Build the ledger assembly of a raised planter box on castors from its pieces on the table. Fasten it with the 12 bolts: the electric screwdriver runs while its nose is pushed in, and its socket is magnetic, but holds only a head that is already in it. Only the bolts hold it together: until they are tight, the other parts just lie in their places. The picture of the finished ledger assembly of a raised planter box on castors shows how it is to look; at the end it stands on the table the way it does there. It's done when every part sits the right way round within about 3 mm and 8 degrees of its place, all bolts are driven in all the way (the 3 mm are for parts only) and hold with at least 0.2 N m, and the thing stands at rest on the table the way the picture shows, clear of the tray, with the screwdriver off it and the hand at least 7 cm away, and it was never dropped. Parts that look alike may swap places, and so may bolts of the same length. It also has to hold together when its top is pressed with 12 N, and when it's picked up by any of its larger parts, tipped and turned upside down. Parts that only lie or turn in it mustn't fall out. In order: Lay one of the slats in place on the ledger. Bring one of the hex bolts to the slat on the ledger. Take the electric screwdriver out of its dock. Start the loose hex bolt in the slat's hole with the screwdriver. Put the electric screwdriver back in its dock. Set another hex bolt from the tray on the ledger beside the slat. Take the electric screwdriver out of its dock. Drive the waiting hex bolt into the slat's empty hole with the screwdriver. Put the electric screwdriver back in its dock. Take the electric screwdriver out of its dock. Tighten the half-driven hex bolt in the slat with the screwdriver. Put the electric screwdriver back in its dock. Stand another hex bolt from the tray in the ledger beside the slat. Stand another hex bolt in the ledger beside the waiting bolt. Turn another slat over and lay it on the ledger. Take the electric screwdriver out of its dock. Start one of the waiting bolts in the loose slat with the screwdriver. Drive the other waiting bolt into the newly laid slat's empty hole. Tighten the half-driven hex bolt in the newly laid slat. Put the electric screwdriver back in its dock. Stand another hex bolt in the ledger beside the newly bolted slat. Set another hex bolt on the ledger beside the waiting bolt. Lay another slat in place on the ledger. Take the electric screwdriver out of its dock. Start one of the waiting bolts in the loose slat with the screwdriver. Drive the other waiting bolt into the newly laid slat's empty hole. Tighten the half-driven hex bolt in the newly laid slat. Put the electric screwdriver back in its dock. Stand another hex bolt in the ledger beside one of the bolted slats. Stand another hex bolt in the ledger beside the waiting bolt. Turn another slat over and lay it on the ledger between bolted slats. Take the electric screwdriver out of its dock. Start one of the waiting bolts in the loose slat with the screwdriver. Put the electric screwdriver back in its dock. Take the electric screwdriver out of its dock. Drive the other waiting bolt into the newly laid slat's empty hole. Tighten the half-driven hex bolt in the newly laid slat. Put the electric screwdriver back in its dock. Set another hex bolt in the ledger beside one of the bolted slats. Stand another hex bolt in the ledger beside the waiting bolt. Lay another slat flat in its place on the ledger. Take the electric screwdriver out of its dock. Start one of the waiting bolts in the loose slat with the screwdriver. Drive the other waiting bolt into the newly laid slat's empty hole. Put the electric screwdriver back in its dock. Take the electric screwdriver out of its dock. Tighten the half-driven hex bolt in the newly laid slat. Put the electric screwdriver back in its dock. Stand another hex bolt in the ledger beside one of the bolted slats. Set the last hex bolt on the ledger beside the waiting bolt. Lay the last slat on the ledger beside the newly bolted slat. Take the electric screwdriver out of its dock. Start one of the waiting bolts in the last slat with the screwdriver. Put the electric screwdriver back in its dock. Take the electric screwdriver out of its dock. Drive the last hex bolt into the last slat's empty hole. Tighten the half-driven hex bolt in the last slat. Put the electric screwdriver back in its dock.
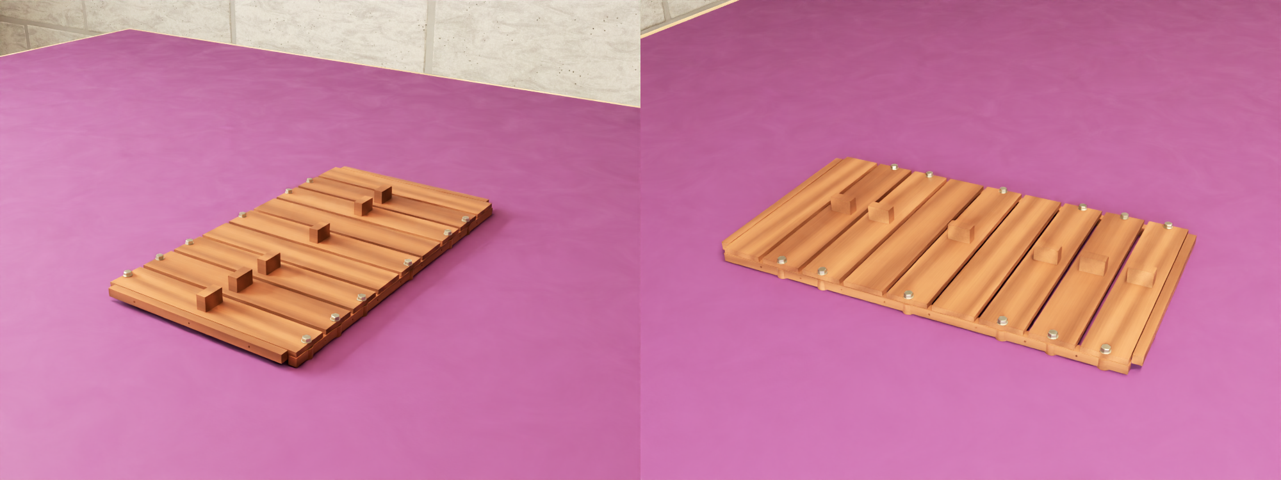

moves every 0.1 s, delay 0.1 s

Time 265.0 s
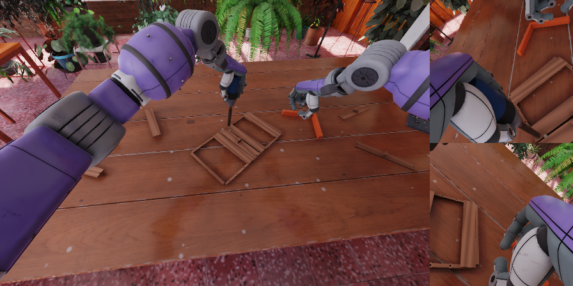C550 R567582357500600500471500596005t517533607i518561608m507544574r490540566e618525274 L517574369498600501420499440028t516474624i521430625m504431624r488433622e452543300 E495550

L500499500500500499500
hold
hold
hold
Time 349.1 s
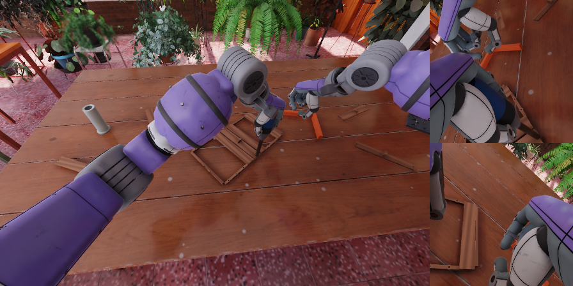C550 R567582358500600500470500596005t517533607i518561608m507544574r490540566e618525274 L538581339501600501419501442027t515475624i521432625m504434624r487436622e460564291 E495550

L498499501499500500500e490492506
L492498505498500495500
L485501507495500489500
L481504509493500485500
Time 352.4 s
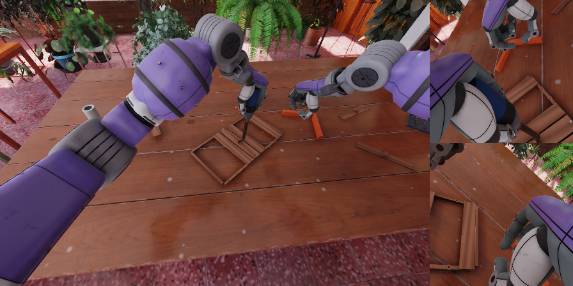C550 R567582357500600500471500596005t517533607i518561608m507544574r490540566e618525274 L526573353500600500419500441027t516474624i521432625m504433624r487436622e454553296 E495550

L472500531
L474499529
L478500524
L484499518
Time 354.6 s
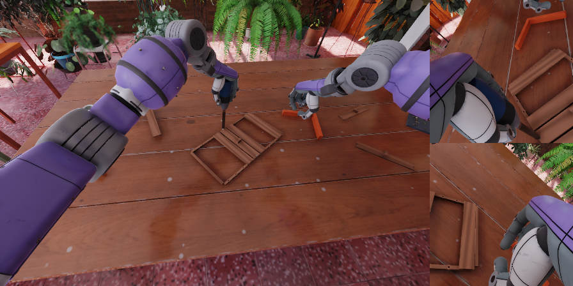C550 R567582357500600500470500596005t517533607i518561608m507544574r490540566e618525274 L511578369500600500419500441027t515474624i521432625m504433624r487436622e451549298 E495550

L499505498
L499506498
L499508499499500500500
L500509500
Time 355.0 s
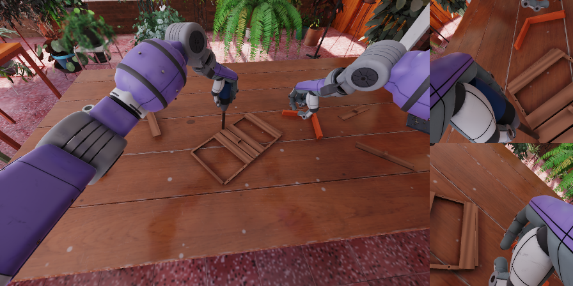C550 R567582357500600500470500596005t517533607i518561608m507544574r490540566e618526274 L510579369500600501419501441027t515474624i521432625m504433624r487436622e450550297 E495550

L500509499
L500508499
L499509500
L500509500
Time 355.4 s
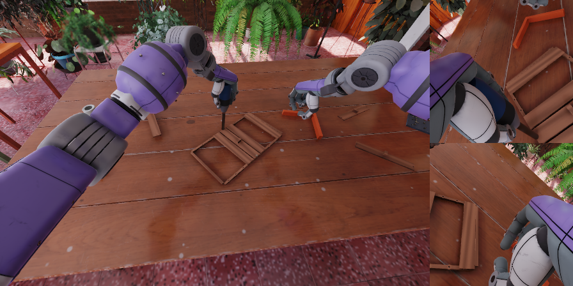C550 R567582358500600500470500596005t517533607i518561608m507544574r490540566e618526274 L511580369501600501419501441027t515474624i521432625m504433624r487436622e450551297 E495550

L500510500t504470490
L499511500
L499512500
hold
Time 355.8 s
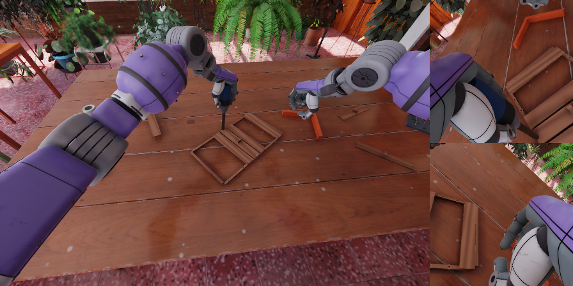C550 R567582358500600500470500596005t517533607i518561608m507544574r490540566e618526274 L511581369501600501419501441027t515475624i521432625m504434624r487436622e451551297 E495550

hold
L499512499t503470489m500507498
hold
L499512500
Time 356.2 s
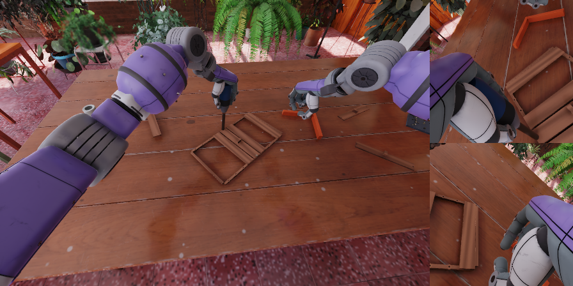C550 R567582358500600500470500596005t517533607i518561608m507544574r490540566e618526274 L511581369501600501419501441027t515475624i521433625m503434624r487436622e451551297 E495550

hold
L499512500
hold
L499513500
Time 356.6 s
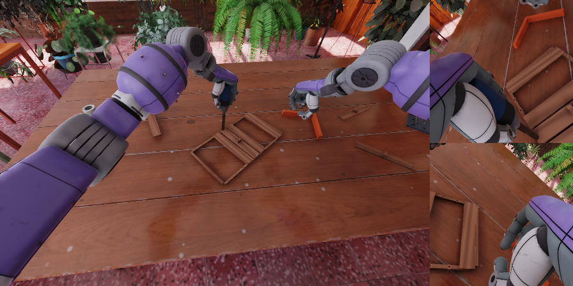C550 R567582358500600500470500596005t517533607i518561608m507544574r490540566e618526274 L511581369501600501419501441027t515475624i521433625m503434624r487436622e451551297 E495550

hold
hold
hold
hold
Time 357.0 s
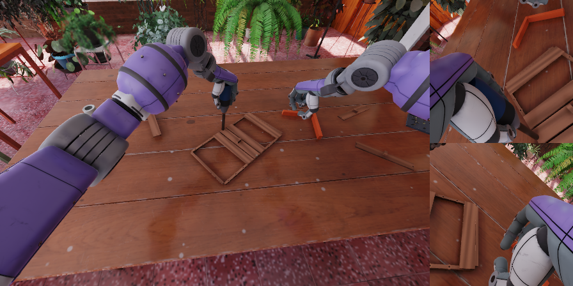C550 R567582358500600500470500596005t517533607i518561608m507544574r490540566e618526274 L511581369501600501419501441027t515475624i521433625m503434624r487436622e451551297 E495550

hold
hold
hold
hold
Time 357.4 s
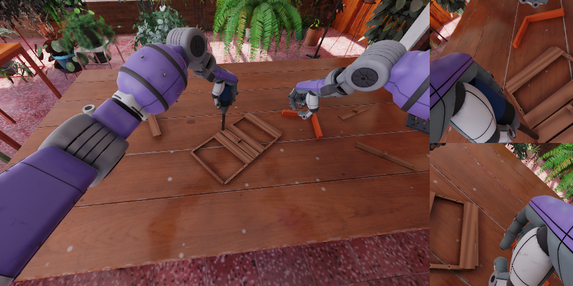C550 R567582358500600500470500596005t517533607i518561608m507544574r490540566e618526274 L511581369501600501419501441027t515475624i521433625m503434624r487436622e451551297 E495550

hold
L499512499
hold
hold
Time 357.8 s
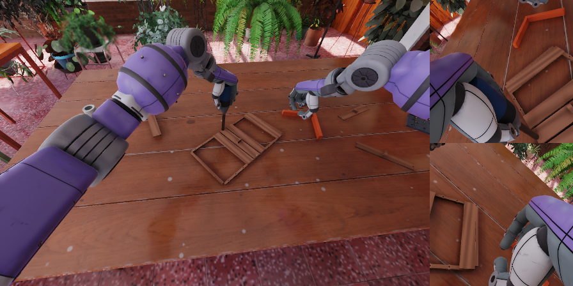C550 R567582358500600500470500596005t517533607i518561608m507544574r490540566e618526274 L511581369501600501419501441026t519475624i520432625m503435624r487436622e451551297 E495550

L500512499m501503499
Lt499470489m501505498
Lt500470489e517520493
L499508500
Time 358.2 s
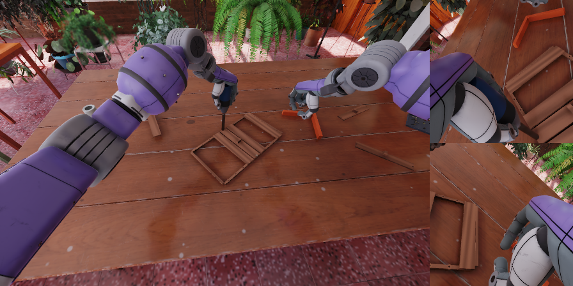C550 R567582358500600500470500596005t517533607i518561608m507544574r490540566e618526274 L511581369500600501419501441026t518475624i520432625m503434624r487436622e451551297 E495550

L500501499
L496498500500500497500
L489500498500500492500
L482503498501500486500
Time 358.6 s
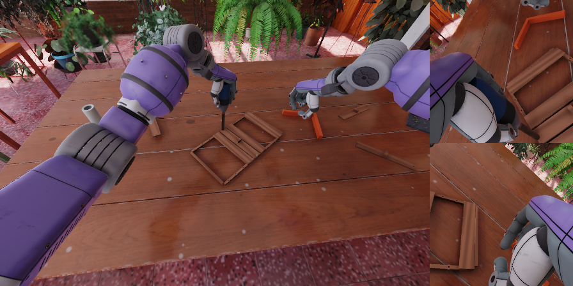C550 R567582357500600500470500596005t517533607i518561608m507544574r490540566e618525274 L509580369503600500419503441027t517475624i521432625m503434624r487436622e454555296 E495550

L478505498502500483500
L477507498502500482500
L477509497501500481500
L479510497501500482500e479518483
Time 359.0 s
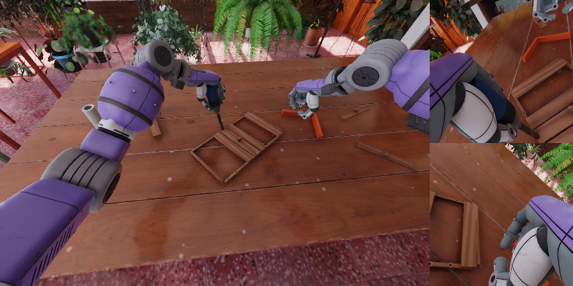C550 R567582357500600500470500596005t517533607i518561608m507544574r490540566e618525274 L501581368528596503423524441027t517474624i521432625m503434624r487436622e445564290 E495550

L481510497502500484500
L486507498501500488500
L494501499
L503494500499500502500
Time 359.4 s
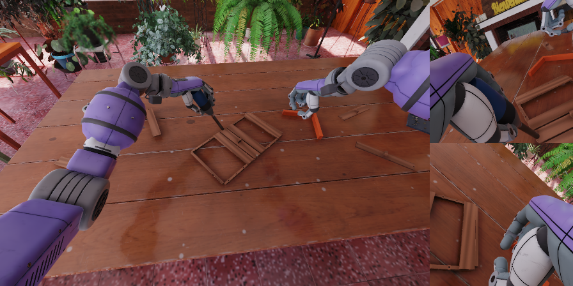C550 R567582357500600500470500596005t517533607i518561608m507544574r490540566e618525274 L496583367546589505429540442027t517474624i521432625m503434624r487436622e439571284 E495550

L510487501499500509500t503470489
L516482503499501514500
L521479505498501517500
L524481506498500519500
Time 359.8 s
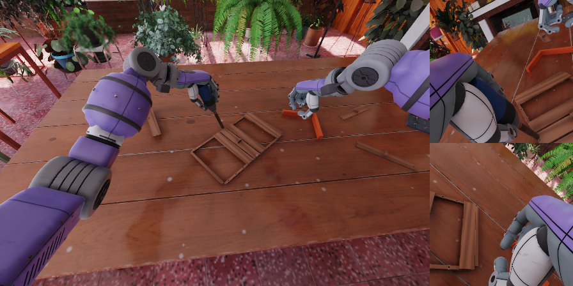C550 R567582357500600500470500596005t517533607i518561608m507544574r490540566e618525274 L500578368533594503424529442027t517475624i521432625m503434624r487436622e441566288 E495550

L524487504498500519500
L521493503498500517500
L519496502499500515500
L514497501500500512500
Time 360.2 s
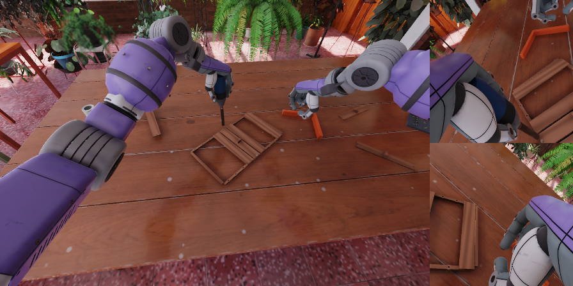C550 R567582357500600500471500596005t517533607i518561608m507544574r490540566e618525274 L507574369510599500419509441027t517474624i521432625m503434624r487436622e450553296 E495550

L506498500
Lt503470489
hold
hold
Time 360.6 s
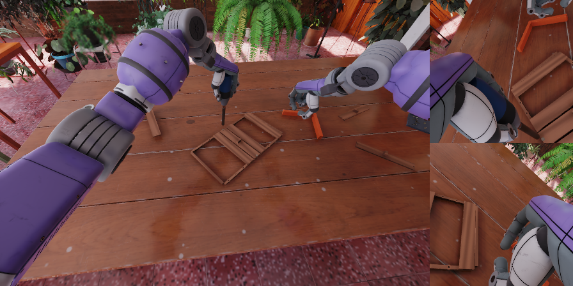C550 R567582357500600500470500596005t517533607i518561608m507544574r490540566e618525274 L510574370500600500419500441027t517474624i521432625m503434624r487436622e454549298 E495550

hold
hold
L499492500
L498481500
L489472500500496500500
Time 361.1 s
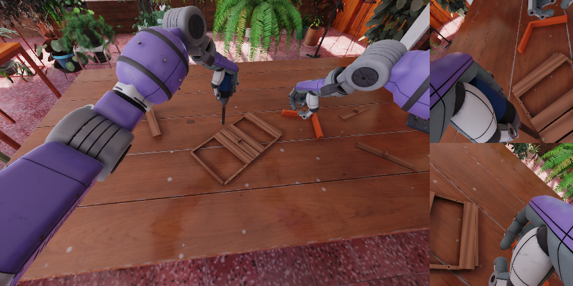C550 R567582357500600500470500596005t517533607i518561608m507544574r490540566e618525274 L510573370500600500419500441027t517474624i521432625m503434624r487436622e454549298 E495550

L475469500500491500500
L463471500499488500500t503470489e474492500
L459471501499487500500
L459475501500487500500
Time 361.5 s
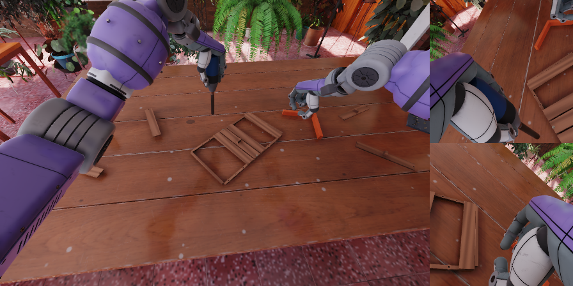C550 R567582357500600500470500596005t517533607i518561608m507544574r490540566e618525274 L499560370500600500428500431027t517474624i521432625m503434624r487436622e447545299 E495550

L457479501500486500500
L455487501500486500500
L452492502500485500500
L451497501499484500500
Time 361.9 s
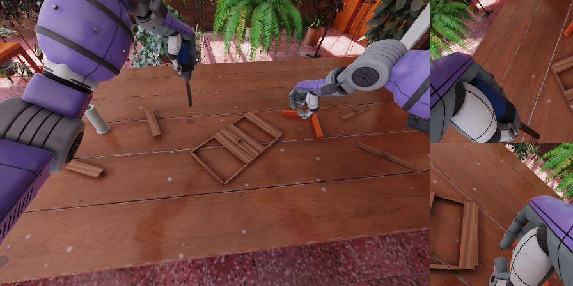C550 R567582357500600500470500596005t517533607i518561608m507544574r490540566e618525274 L479552370500600500444500417027t518474624i521432625m503434624r487436622e436543297 E495550

L450498501499484500500
L450500501500484500500
L450500501500484500500
L450500501500484500500
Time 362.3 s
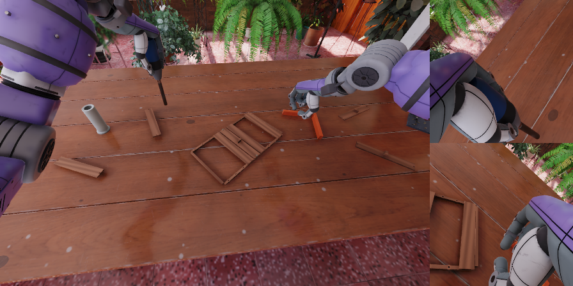C550 R567582357500600500470500596005t517533607i518561608m507544574r490540566e618525274 L458552371501600500465500406027t518474624i521432625m503434624r487436622e426545293 E495550

L451499502500484500500
L451499502500484500500e480496490
L451500501500484500500
L450499500500484500500
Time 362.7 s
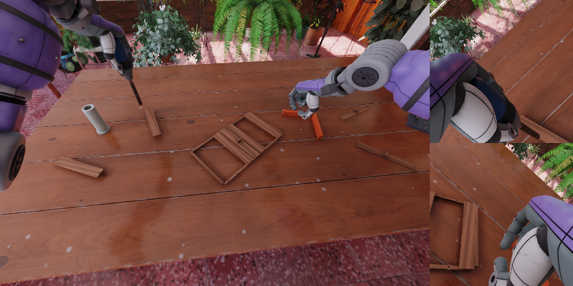C550 R567582357500600500470500596005t517533607i518561608m507544574r490540566e618525274 L439552371502600500486500401027t518474624i521432625m503434624r487436622e417545288 E495550

L451498500500484500500m501507497
L451497501500484501500
L450496501500484501500
L451495500500485500500
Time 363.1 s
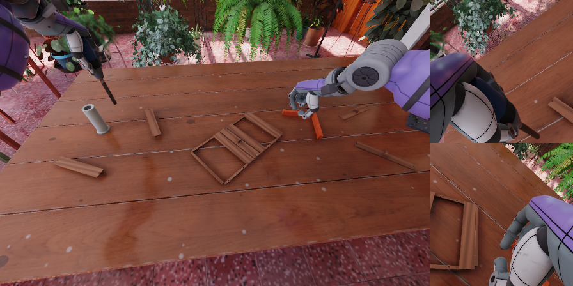C550 R567582357500600500470500596005t517533607i518561608m507544574r490540566e618525274 L415552372502600500513500401027t518474624i521432625m504434624r487436622e410542285 E495550

L451493501500485500500
L459492501500487500500
L469494500500490501500
L483497500500494501500
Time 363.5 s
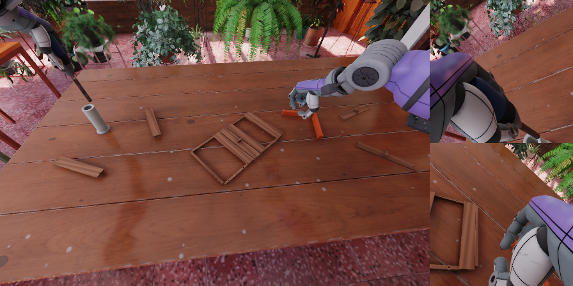C550 R567582357500600500471500596005t517533607i518561608m507544574r490540566e618525274 L396549372502600500533499405026t518474624i521432625m504434624r487436622e408537284 E495550

hold
hold
hold
hold
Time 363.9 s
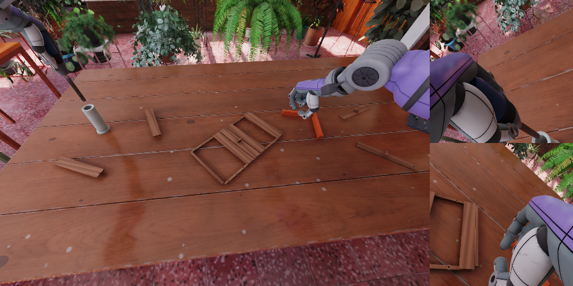C550 R567582357500600500471500596005t517533607i518561608m507544574r490540566e618525274 L393549372502600500536499407026t518474624i521432625m504434624r487436622e407536284 E495550

hold
L500500499
L500502498
L500504498
L500504498
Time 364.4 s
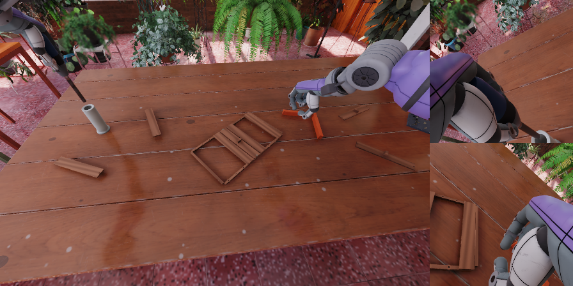C550 R567582357500600500470500596005t517533607i518561608m507544574r490540566e618525274 L393550371502600500536500407026t518474624i521432625m504434624r487436622e407536283 E495550

L500504499
L499504499
L499504499
L500504498
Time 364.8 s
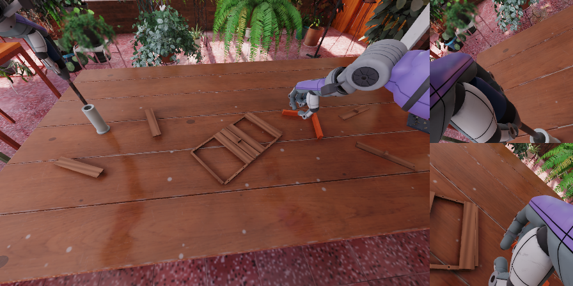C550 R567582357500600500470500596005t517533607i518561608m507544574r490540566e618525274 L393552371502600500536500407026t518474624i521432625m504434624r487436622e406538282 E495550

L500504499
L500504499
L500504500
L500504500
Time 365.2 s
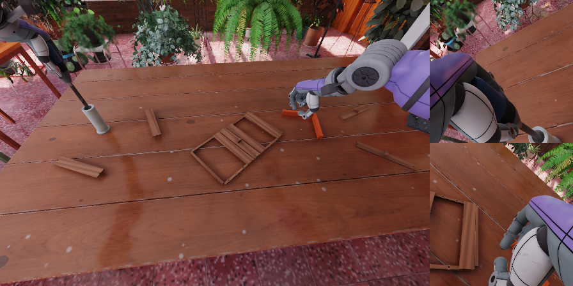C550 R567582357500600500470500596005t517533607i518561608m507544574r490540566e618525274 L393554371502600500536500407026t518474624i521432625m504434624r487436622e406540282 E495550

L501503501
L501503500
L501504500
L500504500
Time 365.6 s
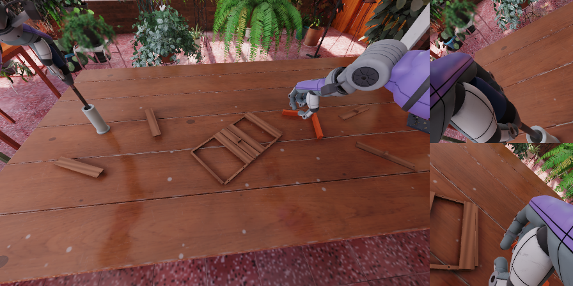C550 R567582357500600500470500596005t517533607i518561608m507544574r490540566e618525274 L393556371502600500536500407026t518474624i521432625m504434624r487436622e406541281 E495550

L500502500
hold
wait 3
L500503499
L499511500
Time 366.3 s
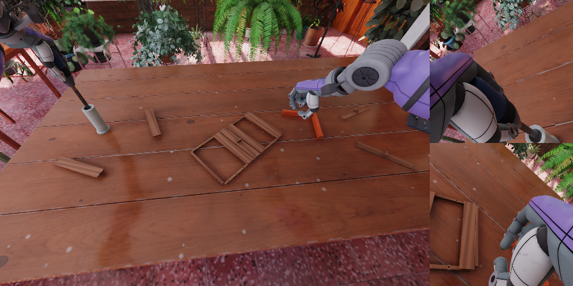C550 R567582357500600500470500596005t517533607i518561608m507544574r490540566e618525274 L393558371502600500536500407026t518474624i521432625m504434624r487436622e406542281 E495550

L499518500
L500522499e496510493
L500522498
L500524498
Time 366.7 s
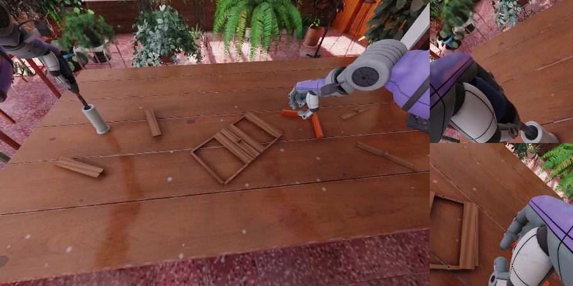C550 R567582357500600500470500596005t517533607i518561608m507544574r490540566e618525273 L393565371501600500536500407026t518474624i521432625m504434624r487436622e405545279 E495550

L500522499
L500519499
L500513499
L500505499
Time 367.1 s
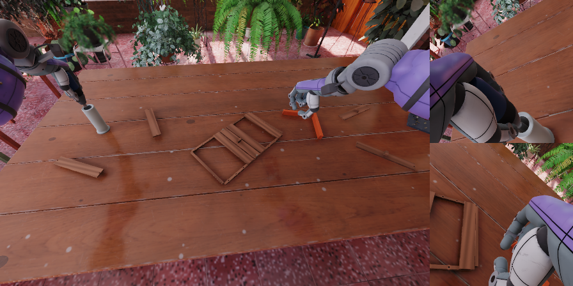C550 R567582357500600500470500596005t517533607i518561608m507544574r490540566e618525273 L393575370502600500536500407026t518474624i521432625m504434624r487436622e405550277 E495550

hold
hold
hold
L500499501
L500501502
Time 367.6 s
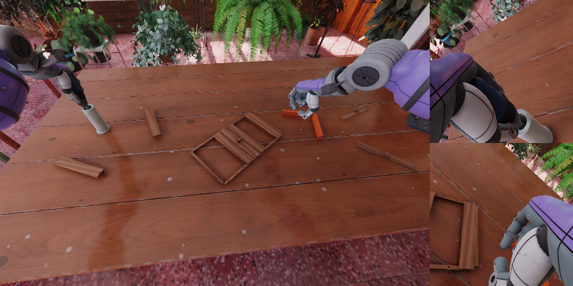C550 R567582357500600500470500596005t517533607i518561608m507544574r490540566e618525274 L392576370502600500536500407026t518474624i521432625m504434624r487436622e405551276 E495550

L501503502
L501504501
L500505500
L499505500
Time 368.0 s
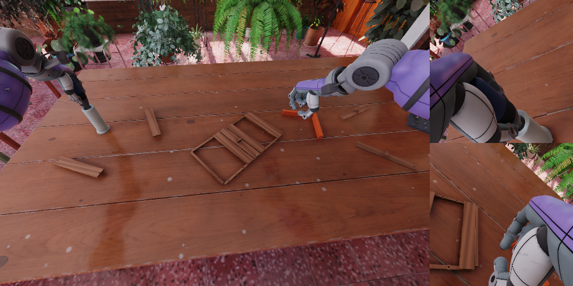C550 R567582357500600500470500596005t517533607i518561608m507544574r490540566e618525274 L393578371502600500536500407026t518474624i521432625m504434624r487436622e405551276 E495550

L500505500
L500505500
L500505500
L499505500
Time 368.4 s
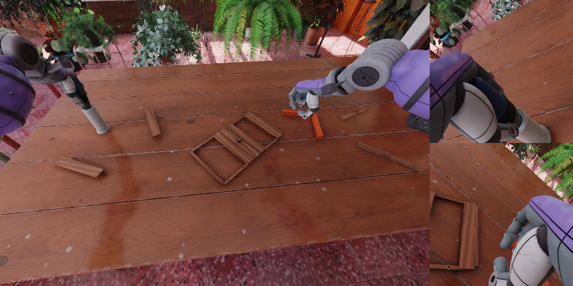C550 R567582357500600500470500596005t517533607i518561608m507544574r490540566e618525274 L393580371502600500536500407026t519474624i521432625m504434624r487436622e405552276 E495550

L499498500
hold
hold
hold
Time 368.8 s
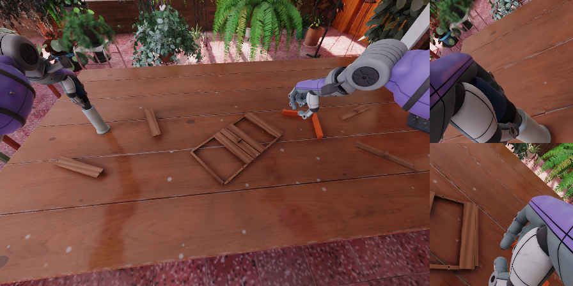C550 R567582357500600500470500596005t517533607i518561608m507544574r490540566e618525274 L393580371502600500536499407026t519474624i521432625m504434624r487436622e405552276 E495550

Lt501471489
hold
Lt500480495i500512497m500505499
L500500500t500495499i500503499m500501499
Lt500501500i500499500m500499500r500499500
L500500500499500500500t500501500i499498500m500498500r500498500
Lt500501500i500498500m500498500r500497500
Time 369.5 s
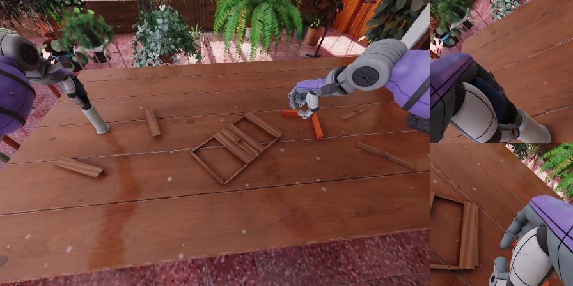C550 R567582357500600500470500596005t517533607i518561608m507544574r490540566e618525274 L393580371502600500536500407028t519476624i521431625m503434624r487436622e405552276 E495550

Lt500501500i500498500m500498500r500497500
Lt499506499i500494500m500493500r500491500
Lt497510500i500489500m500490501r500488500
Lt497508500i500493500r500489500
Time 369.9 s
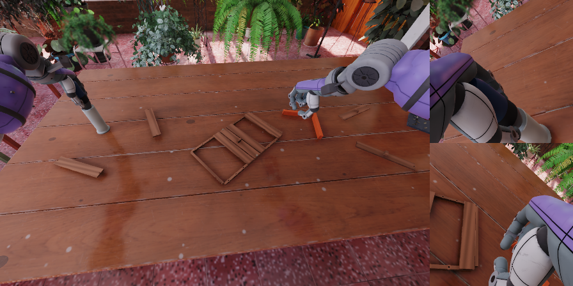C550 R567582357500600500470500596005t517533607i518561608m507544574r490540566e618525274 L393580371502600499536499407034t519478624i521428625m503431624r487432622e406552277 E495550

Lt497503500
Li500501500
hold
Lt500503500i500497500m501496500r500497500
Lt500504500m501495500r500496500
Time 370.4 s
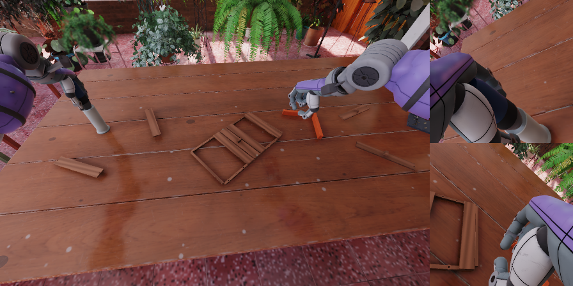C550 R567582357500600500470500596005t517533607i518561608m507544574r490540566e618525274 L393580371502600499536499407050t515486624i521420625m503421625r487420622e406552277 E495550

hold
hold
L500497500
L500488500
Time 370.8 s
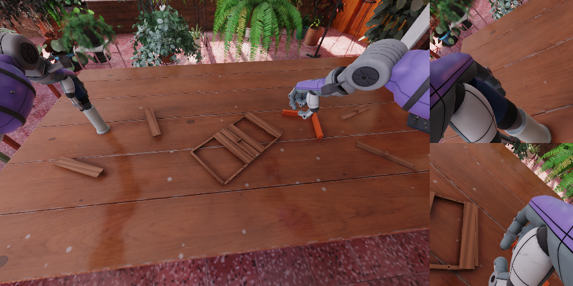C550 R567582357500600500470500596005t517533607i518561608m507544574r490540566e618525274 L393580371502600499536499407058t515489624i521417625m504417625r487416622e406552277 E495550

L499477500
L500467500
L500461500
L501460501
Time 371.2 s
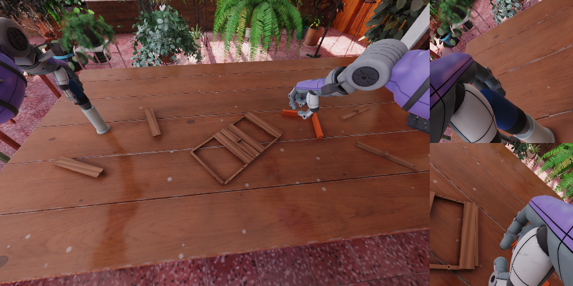C550 R567582357500600500470500596005t517533607i518561608m507544574r490540566e618525274 L392572371502600499536499407058t515490624i521417625m504417625r487416622e405548278 E495550

L501464500
L501472500
L500480500
L500490500
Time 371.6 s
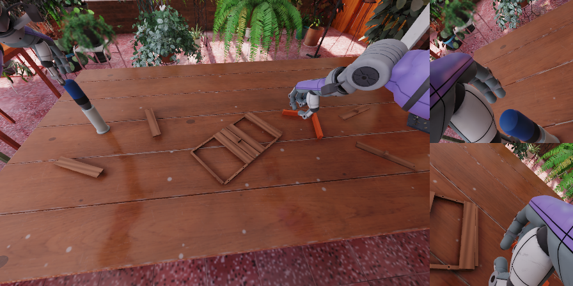C550 R567582357500600500471500596005t517533607i518561608m507544574r490540566e618525274 L393557371502600500536499407058t515490624i521417625m504417625r487416622e406540282 E495550

hold
hold
hold
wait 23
R502495500500501500500
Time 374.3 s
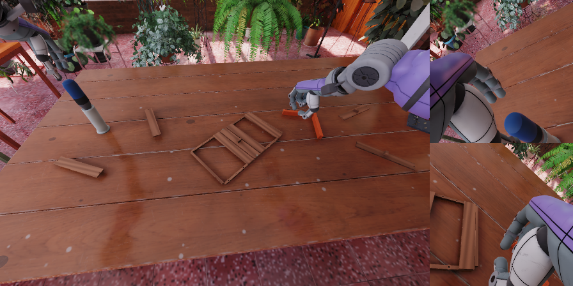C550 R567582357500600500470500596005t517533607i518561608m507544574r490540566e618525274 L393554371502600499536499407058t515490624i521417625m504417625r487416622e406539282 E495550

R505489500500502500500
R514492499501507500500
R525500499501513500500
R533506499501517500500
